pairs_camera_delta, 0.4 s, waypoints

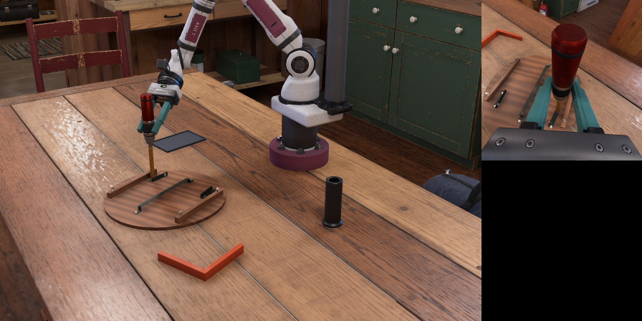R -239 -82 1614, -30 81 -50, -93 -13 34, 30. Camera 1509, -2 -91 -41

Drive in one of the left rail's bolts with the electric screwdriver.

position x=-1 y=-14 z=-11 rotation rx=+0.6 ry=-0.4 rz=-0.6 grip=-30
